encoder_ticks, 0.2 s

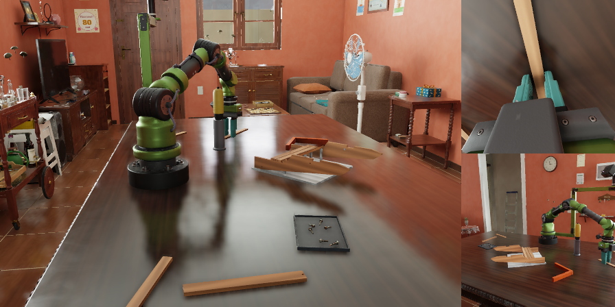R joints -54 61 18 58 -38 75 -4, 263 506 12, 0 0 -100, 81 -59 0, 24. Camera 73 -1130 382, 11 96 -27, 99 -12 -2
1436,2739,2256,2709,1611,2900,2003,24

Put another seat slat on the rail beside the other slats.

1436,2741,2254,2708,1610,2899,2005,0
